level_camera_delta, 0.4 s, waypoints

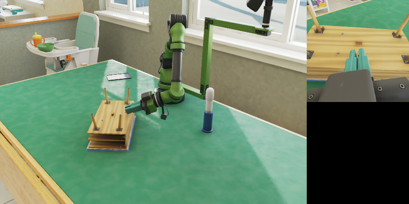R -108 608 1222, -93 36 5, -4 -23 97, 6. Camera 717, 0 42 91, 100 0 0

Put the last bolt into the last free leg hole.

R501497474564465472494
